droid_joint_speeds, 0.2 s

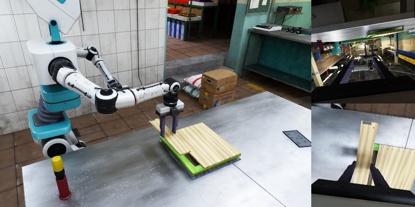R joints 66 74 -65 80 84 -92 -84, 446 -530 882, -1 1 -100, 100 -3 -1, 56. L joints 74 21 -118 92 52 35 16, 390 -165 915, -1 -100 1, 100 -1 0, 76. Torso joints 346. Base. Camera -92 -1309 1555, 45 76 -47, 86 -50 2

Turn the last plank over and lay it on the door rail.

[0.17, -0.30, -0.18, -0.94, -0.07, 0.12, -0.64, 0.64, 0.02, 0.01, 0.01, 0.03, 0.01, -0.01, 0.00, 0.40, -0.009, 0.000, 0.000, 0.00]
